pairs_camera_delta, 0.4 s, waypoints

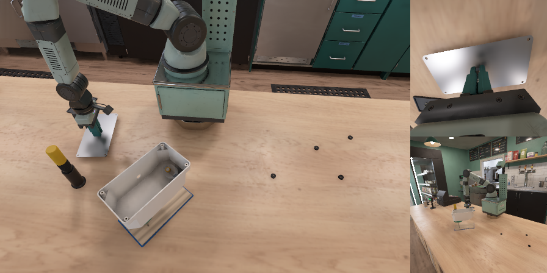R -414 -18 938, 0 62 78, 3 78 -62, 8. Camera 756, 1 -63 -78

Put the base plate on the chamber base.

position x=+4 y=-81 z=-124 rotation rx=-0.2 ry=+4.9 rz=+6.2 grip=-8
